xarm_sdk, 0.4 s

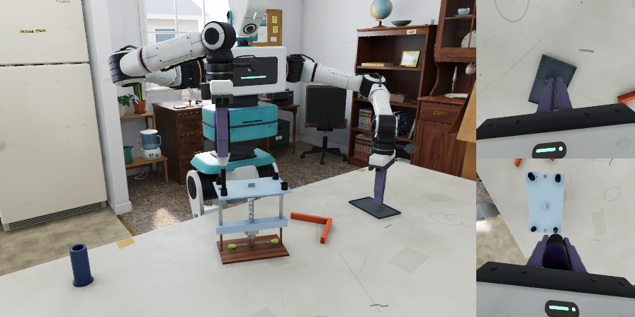R 517 -297 307, 0 0 -100, 93 -37 0, 37. L 495 284 41, 1 0 -100, 43 -90 0, 8. Base. Camera 1287 -646 542, -85 43 -29, 46 89 -2
right.set_servo_cartesian([517.5, -297.2, 307.1, 179.9, 0.2, 68.5])
right.set_gripper_position(245)
left.set_servo_cartesian([494.7, 284.1, 41.5, 179.8, -0.3, 25.5])
left.set_gripper_position(56)
base.move(0.0, 0.0, 0.0)

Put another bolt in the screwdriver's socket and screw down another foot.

right.set_servo_cartesian([517.5, -297.2, 300.1, 180.1, 0.1, 68.6])
right.set_gripper_position(180)
left.set_servo_cartesian([493.3, 283.7, 41.9, 180.1, 0.0, 41.1])
left.set_gripper_position(61)
base.move(-0.1, 0.0, 0.0)
